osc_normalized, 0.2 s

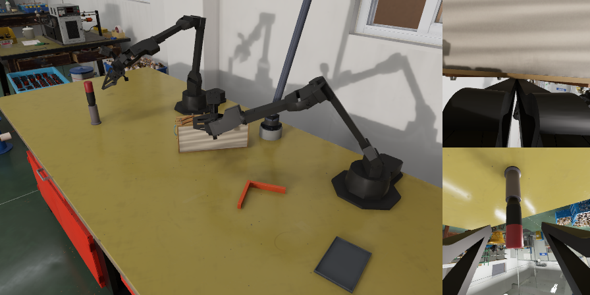R 474 -585 189, 63 -39 -67, 52 85 -1, 66. L 274 -74 135, -58 -75 -31, 79 -61 -1, 0. Camera 1002 781 664, -58 -64 -50, -74 67 1

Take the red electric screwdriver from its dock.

[0.071, -0.105, -0.033, 0.006, -0.019, -0.042, -0.99, 0.000, 0.000, 0.000, 0.000, 0.000, 0.000, 1.00]
